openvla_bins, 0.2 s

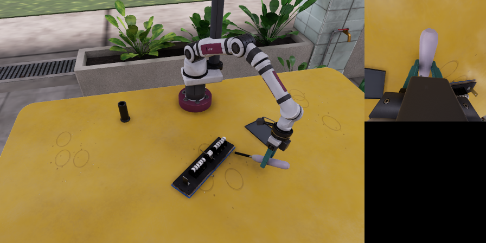R 321 156 1010, -16 78 60, -69 35 -63, 30. Camera 860, -2 -73 -68

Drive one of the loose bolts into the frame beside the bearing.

128 128 128 128 128 128 0
